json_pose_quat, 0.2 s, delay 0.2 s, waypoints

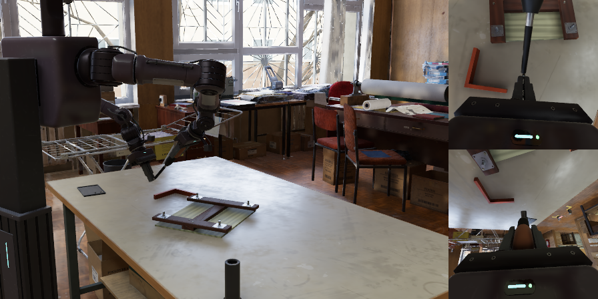R 495 -114 231, 0 70 -71, -100 0 0, 34. L 494 24 109, 0 -52 -86, -100 -1 0, 2. Base. Camera -931 -1360 651, 80 57 -21, 58 -82 0
{"right": {"position": [0.495, -0.114, 0.231], "rotation": [0.269, -0.656, 0.652, 0.268], "gripper": 0.034}, "left": {"position": [0.494, 0.024, 0.109], "rotation": [0.189, 0.685, -0.678, 0.190], "gripper": 0.002}, "base": [0.000, 0.000, 0.000]}

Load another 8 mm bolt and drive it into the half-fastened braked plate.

{"right": {"position": [0.495, -0.115, 0.232], "rotation": [0.270, -0.656, 0.652, 0.268], "gripper": 0.001}, "left": {"position": [0.494, 0.020, 0.113], "rotation": [0.185, 0.686, -0.678, 0.187], "gripper": 0.000}}
